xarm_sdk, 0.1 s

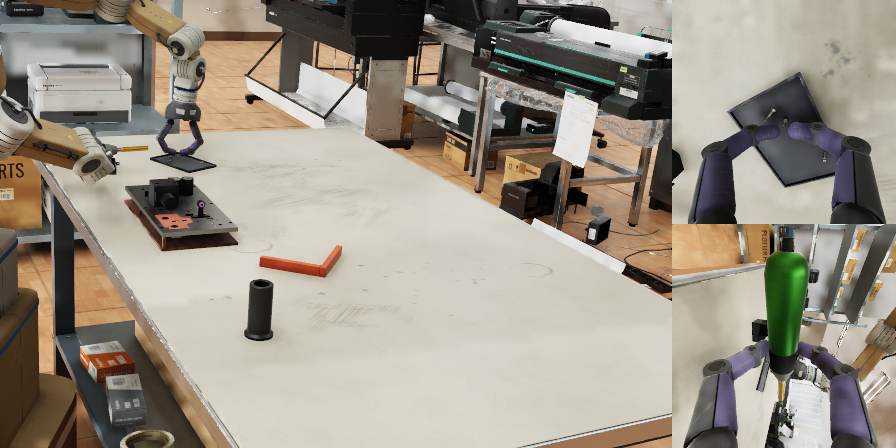R 304 115 851, -25 96 -15, -8 14 99, 27, tips 0 -23 146, 0 21 146. L 453 412 772, -9 -4 -99, 90 43 -10, 8, tips 0 13 130, 0 -12 130. Base. Camera 833 -2004 1457, 2 94 -33, 100 1 8
right.set_servo_cartesian([304.4, 115.1, 851.0, 98.9, 2.4, -164.8])
right.set_gripper_position(181)
right.move_thumb(0.0, -22.8, 145.6)
right.move_index(0.0, 20.7, 145.7)
left.set_servo_cartesian([453.2, 412.5, 772.0, -174.2, -0.2, 115.5])
left.set_gripper_position(53)
left.move_thumb(0.0, 12.7, 130.0)
left.move_index(0.0, -11.7, 130.0)
base.move(0.0, 0.0, 0.0)

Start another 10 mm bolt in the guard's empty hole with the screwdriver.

right.set_servo_cartesian([304.2, 115.0, 851.8, 98.8, 2.4, -164.8])
right.set_gripper_position(84)
right.move_thumb(0.0, 6.1, 132.7)
right.move_index(0.0, -18.4, 124.7)
left.set_servo_cartesian([453.6, 412.7, 764.5, -174.1, -0.2, 116.3])
left.set_gripper_position(60)
left.move_thumb(0.0, 12.8, 129.9)
left.move_index(0.0, -12.4, 130.4)
